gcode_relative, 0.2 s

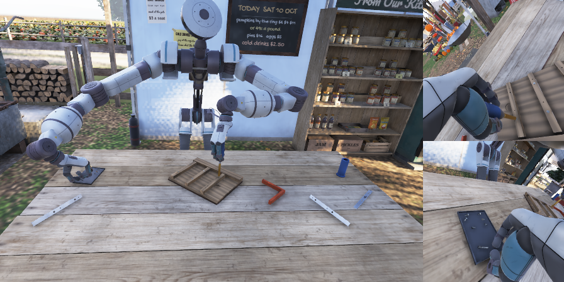R 646 -593 21, -5 0 -100, -53 85 3, 0, tips 24 45 133, 27 72 135, 9 54 93. L 655 88 166, -4 18 -98, -91 41 11, 21, tips 20 -31 153, 33 -74 154, 8 -71 155. Base. Camera 1712 -74 750, -90 10 -43, 8 100 5

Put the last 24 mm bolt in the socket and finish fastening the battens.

T1 G91 G1 X-8.9 Y-4.4 Z-5.4 A-1.0 B-0.5 C3.4 S0.0
T2 G91 G1 X0.0 Y0.0 Z0.0 A0.0 B0.0 C0.0 S6.1
